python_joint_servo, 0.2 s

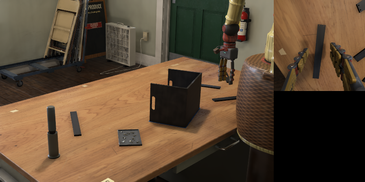R joints 31 30 39 94 -1 17 78, 457 -261 119, -1 0 -100, 95 -31 -1, 60. Torso joints 376. Base. Camera -638 1502 778, 67 -66 -34, -70 -71 1
arm.servo_j([0.548, 0.521, 0.686, 1.633, -0.013, 0.300, 1.359])
arm.gripper.move(0.060)
torso.move(0.376)
base.move(0.000, 0.000, 0.000)

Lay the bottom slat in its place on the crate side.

arm.servo_j([0.546, 0.560, 0.701, 1.608, -0.013, 0.267, 1.494])
